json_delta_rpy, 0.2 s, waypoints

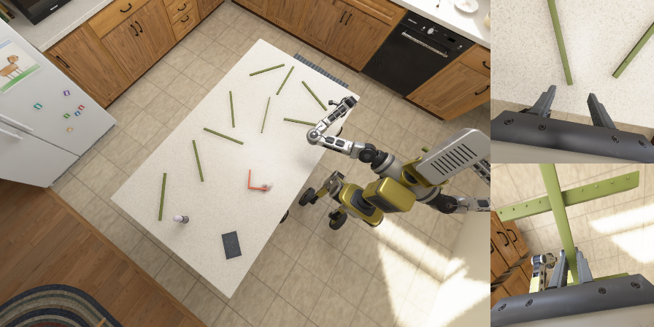R 370 -215 152, -1 0 -100, -1 -100 0, 17. L 266 490 129, -1 15 -99, 100 3 0, 60. Base. Camera -698 543 1364, 26 16 -95, 61 -79 4

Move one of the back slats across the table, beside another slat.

{"right": {"position": {"x": -0.4, "y": 0.3, "z": 1.5}, "rotation": {"roll": -0.1, "pitch": 0.2, "yaw": 0.0}, "grip": 0.00}, "left": {"position": {"x": -26.8, "y": 42.5, "z": -25.0}, "rotation": {"roll": 2.3, "pitch": 0.3, "yaw": 21.8}}}
